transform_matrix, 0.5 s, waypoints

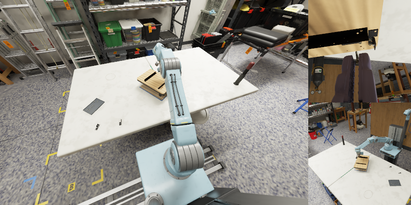R 674 -195 161, -34 -27 -90, 59 -81 2, 7. Base. Camera 11 159 696, 59 -21 -78, -34 -94 0
matrix: 0.731 0.592 -0.339 0.674 0.528 -0.806 -0.267 -0.195 -0.431 0.016 -0.902 0.161; gripper: 0.007
base: 0.000 0.000 0.000

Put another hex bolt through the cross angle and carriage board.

matrix: 0.736 0.584 -0.342 0.672 0.522 -0.811 -0.264 -0.210 -0.431 0.016 -0.902 0.145; gripper: 0.008
